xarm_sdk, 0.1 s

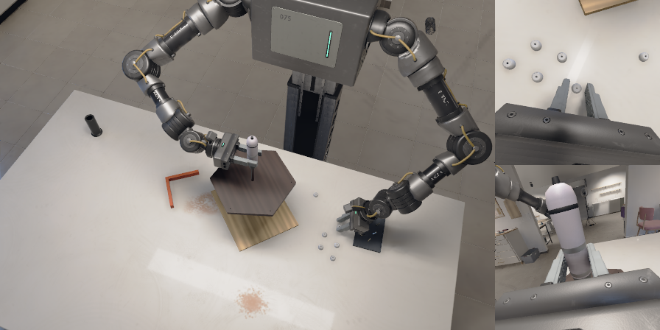R 452 -26 328, -9 100 0, 100 9 2, 34. L 408 279 23, 14 -50 -85, -96 -26 -1, 28. Base. Camera 1138 277 1402, -50 -24 -83, -40 92 -3
right.set_servo_cartesian([452.3, -26.2, 328.0, 82.3, -88.7, -167.4])
right.set_gripper_position(263)
left.set_servo_cartesian([407.6, 279.1, 22.7, -179.6, -31.6, -74.9])
left.set_gripper_position(215)
base.move(0.0, 0.0, 0.0)

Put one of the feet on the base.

right.set_servo_cartesian([452.1, -26.0, 323.9, 87.6, -89.3, -172.6])
right.set_gripper_position(0)
left.set_servo_cartesian([407.3, 279.2, 17.4, -179.8, -31.6, -74.8])
